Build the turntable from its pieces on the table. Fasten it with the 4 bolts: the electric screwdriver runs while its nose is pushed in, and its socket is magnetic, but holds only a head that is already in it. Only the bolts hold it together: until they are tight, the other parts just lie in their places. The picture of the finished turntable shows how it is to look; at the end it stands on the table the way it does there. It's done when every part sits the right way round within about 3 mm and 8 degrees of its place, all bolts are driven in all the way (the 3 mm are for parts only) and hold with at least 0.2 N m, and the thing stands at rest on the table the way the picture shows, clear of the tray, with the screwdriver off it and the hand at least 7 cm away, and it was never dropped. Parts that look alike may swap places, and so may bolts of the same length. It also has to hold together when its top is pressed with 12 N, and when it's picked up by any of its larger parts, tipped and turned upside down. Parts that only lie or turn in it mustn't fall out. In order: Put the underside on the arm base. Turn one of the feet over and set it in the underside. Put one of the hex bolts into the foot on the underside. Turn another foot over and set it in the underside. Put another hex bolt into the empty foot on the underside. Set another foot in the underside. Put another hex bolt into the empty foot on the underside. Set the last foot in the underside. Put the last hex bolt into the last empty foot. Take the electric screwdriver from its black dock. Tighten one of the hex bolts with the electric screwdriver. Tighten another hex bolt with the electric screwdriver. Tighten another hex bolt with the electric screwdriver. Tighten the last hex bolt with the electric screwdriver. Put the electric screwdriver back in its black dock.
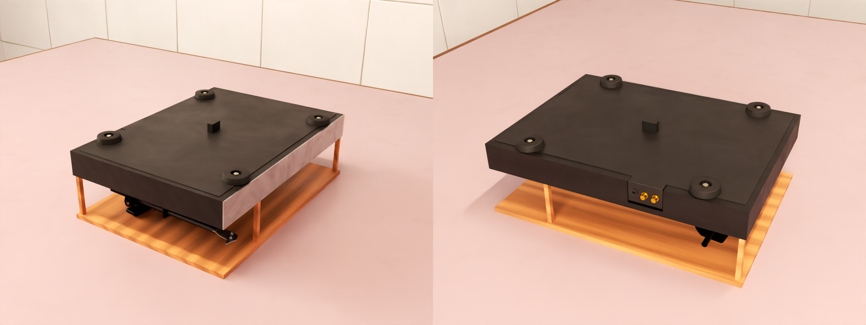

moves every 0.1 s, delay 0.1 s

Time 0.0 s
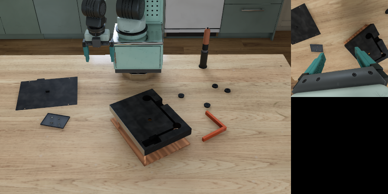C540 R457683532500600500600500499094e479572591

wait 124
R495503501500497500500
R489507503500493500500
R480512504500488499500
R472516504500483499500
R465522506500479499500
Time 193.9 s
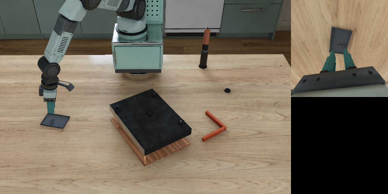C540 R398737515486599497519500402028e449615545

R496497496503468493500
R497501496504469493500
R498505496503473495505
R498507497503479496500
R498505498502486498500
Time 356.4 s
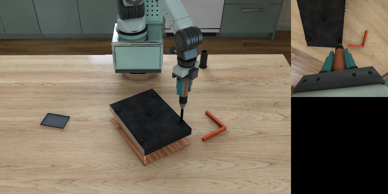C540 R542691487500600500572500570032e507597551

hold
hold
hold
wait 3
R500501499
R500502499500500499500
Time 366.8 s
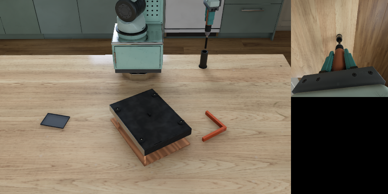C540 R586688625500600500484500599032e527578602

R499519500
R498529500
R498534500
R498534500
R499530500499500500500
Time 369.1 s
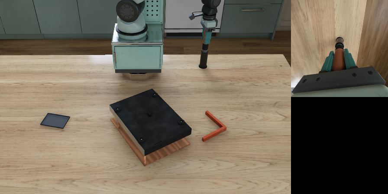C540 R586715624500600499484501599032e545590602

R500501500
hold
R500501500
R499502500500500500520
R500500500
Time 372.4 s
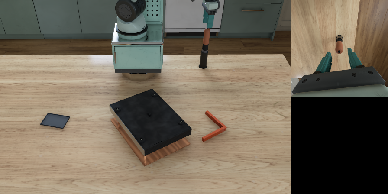C540 R585691625500600499484501599052e528579601

done
